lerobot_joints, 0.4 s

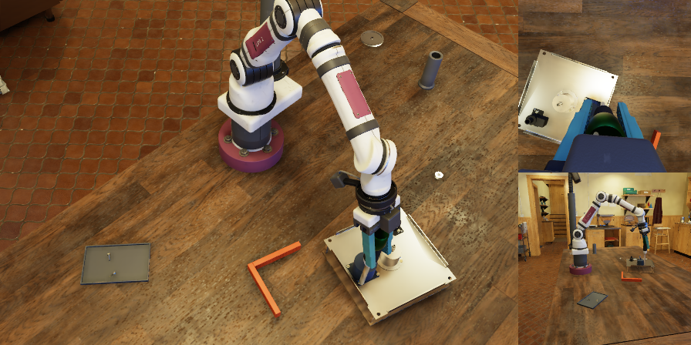R joints 16 28 90 -9 54 -30, 477 -125 959, 27 -1 -96, -7 -100 0, 34. Camera 673 -657 1880, -42 44 -79, 70 71 2
{"j1.pos": 16.5, "j2.pos": 28.2, "j3.pos": 90.5, "j4.pos": -9.1, "j5.pos": 53.7, "j6.pos": -29.9, "grip.pos": 42}

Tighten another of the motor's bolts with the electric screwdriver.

{"j1.pos": 16.2, "j2.pos": 28.9, "j3.pos": 91.0, "j4.pos": -9.6, "j5.pos": 53.0, "j6.pos": -29.1, "grip.pos": 30}
